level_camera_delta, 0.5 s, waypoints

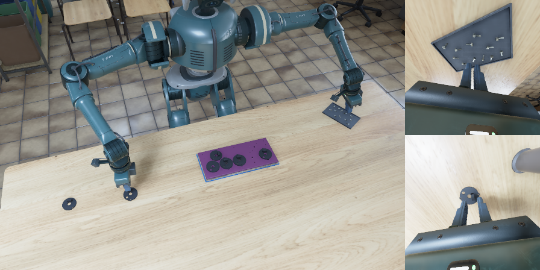R -270 973 573, -1 100 0, -17 0 98, 24. L 692 996 994, 29 96 5, -15 0 99, 7. Base. Camera 1031, 1 77 64, 100 -1 0

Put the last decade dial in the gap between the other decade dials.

R502541502 L500500500500500500501 B500500500
